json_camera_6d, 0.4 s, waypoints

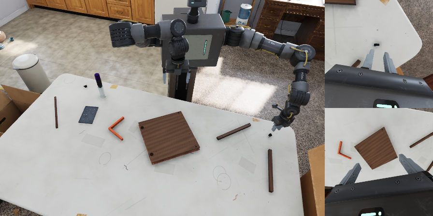R 72 -146 1118, -1 64 76, 100 -3 4, 110. L 712 129 1318, -1 64 76, 97 -18 17, 28. Base. Camera 1166, 1 -65 -76
{"right": {"position": [0.072, -0.146, 1.118], "rotation": [-0.046, -0.764, 0.643, 0.999, -0.030, 0.035], "gripper": 0.110}, "left": {"position": [0.712, 0.129, 1.318], "rotation": [-0.247, -0.742, 0.623, 0.969, -0.183, 0.167], "gripper": 0.028}, "base": [0.000, 0.000, 0.000]}

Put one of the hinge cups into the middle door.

{"right": {"position": [0.072, -0.145, 1.118], "rotation": [-0.046, -0.765, 0.643, 0.999, -0.031, 0.035], "gripper": 0.110}, "left": {"position": [0.711, 0.180, 1.345], "rotation": [-0.435, -0.689, 0.579, 0.900, -0.327, 0.287], "gripper": 0.000}, "base": [0.000, 0.000, 0.000]}
